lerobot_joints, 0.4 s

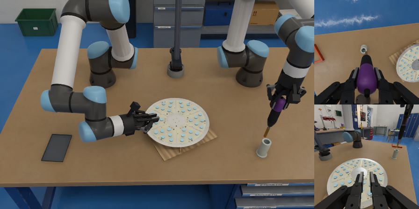R joints -5 27 92 55 38 21, 536 -139 194, -48 84 -27, 87 50 1, 14. L joints -5 2 93 95 89 -12, 576 331 311, 0 -1 -100, -11 -99 1, 35. Camera 1305 -138 1034, -71 2 -70, 2 100 0
{"right_j1.pos": -5.3, "right_j2.pos": 27.4, "right_j3.pos": 91.8, "right_j4.pos": 55.3, "right_j5.pos": 37.8, "right_j6.pos": 20.9, "right_grip.pos": 16, "left_j1.pos": -5.5, "left_j2.pos": 1.9, "left_j3.pos": 93.4, "left_j4.pos": 95.3, "left_j5.pos": 89.0, "left_j6.pos": -11.9, "left_grip.pos": 41}

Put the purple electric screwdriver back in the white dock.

{"right_j1.pos": -5.3, "right_j2.pos": 27.4, "right_j3.pos": 91.8, "right_j4.pos": 55.2, "right_j5.pos": 37.8, "right_j6.pos": 20.8, "right_grip.pos": 16, "left_j1.pos": -6.8, "left_j2.pos": 2.2, "left_j3.pos": 94.4, "left_j4.pos": 96.7, "left_j5.pos": 89.3, "left_j6.pos": -13.2, "left_grip.pos": 29}
